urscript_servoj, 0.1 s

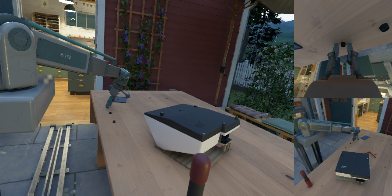R joints -48 77 115 116 22 -82 -107, 425 541 788, -33 19 -92, -49 -87 0, 24. Torso joints 668. Base. Camera 261 -583 1163, 35 90 -26, 94 -33 10
servoj([-0.8372, 1.3366, 0.115, 0.116, 0.3828, -1.4341, -1.8604])
rq_move(190)
set_torso([0.668])
set_base([0.000, 0.000, 0.0000])

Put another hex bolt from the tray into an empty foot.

servoj([-0.8372, 1.3593, 0.113, 0.115, 0.3815, -1.4556, -1.8517])
